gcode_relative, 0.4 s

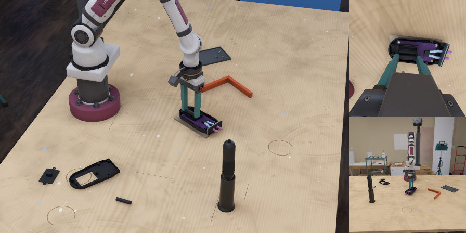R 333 -4 51, 1 0 -100, 86 -51 0, 44. Camera 686 -1460 1160, -21 77 -60, 96 26 -1

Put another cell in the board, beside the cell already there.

G91 G1 X-1.4 Y0.9 Z-0.6 A0.0 B0.0 C0.0 S34.2
